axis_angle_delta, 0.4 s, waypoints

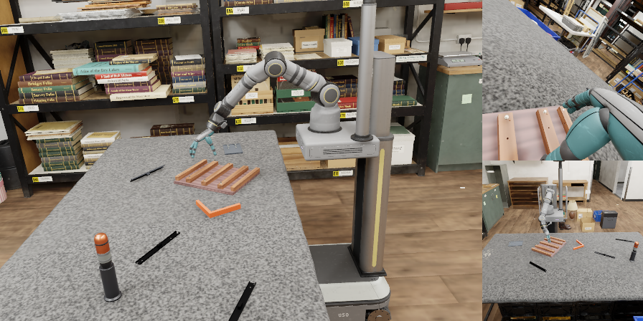R 603 37 121, -4 22 -98, 98 18 0, 81, tips 13 -10 103, 17 89 104, 4 90 105. Base. Camera 411 1739 743, 2 -93 -36, -100 1 -6

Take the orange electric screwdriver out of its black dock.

position: 2.4 -1.3 3.8; rotation: 0.47 -0.02 -0.88 29.1; gripper: 7.0; thumb: 0.0 1.0 0.2; index: 0.0 -0.9 0.1; middle: 0.0 -0.8 0.0
